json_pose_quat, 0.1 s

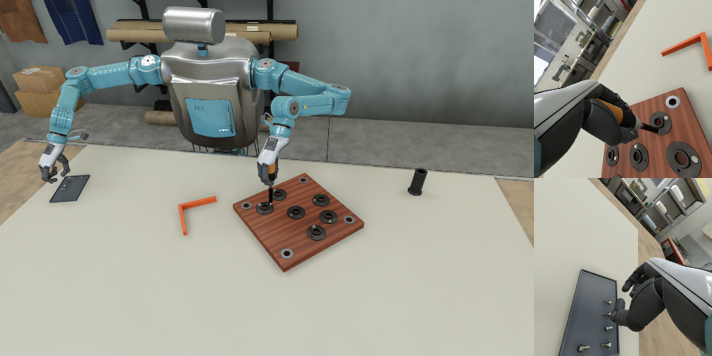R 573 -457 812, 5 -4 -100, 97 -23 6, 8, tips 17 31 106, 18 64 108, 6 43 74. L 580 332 908, 5 9 -100, -94 34 -2, 20, tips 15 -22 125, 24 -59 126, 6 -56 126. Base. Camera 1351 481 1550, -76 -16 -63, -18 98 -3
{"right": {"position": [0.573, -0.457, 0.812], "rotation": [0.031, 0.783, 0.621, 0.010], "gripper": 0.008, "thumb": [0.017, 0.031, 0.106], "index": [0.018, 0.064, 0.108], "middle": [0.006, 0.043, 0.074]}, "left": {"position": [0.580, 0.332, 0.908], "rotation": [0.045, -0.573, 0.818, 0.021], "gripper": 0.020, "thumb": [0.015, -0.022, 0.125], "index": [0.024, -0.059, 0.126], "middle": [0.006, -0.056, 0.126]}, "base": [0.000, 0.000, 0.000]}

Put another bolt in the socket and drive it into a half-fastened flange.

{"right": {"position": [0.574, -0.464, 0.805], "rotation": [0.025, 0.805, 0.593, 0.019], "index": [0.017, 0.063, 0.108], "middle": [0.006, 0.044, 0.074]}, "left": {"position": [0.580, 0.332, 0.909], "gripper": 0.005, "thumb": [0.017, -0.036, 0.122], "index": [0.022, -0.049, 0.123], "middle": [0.006, -0.052, 0.124]}}
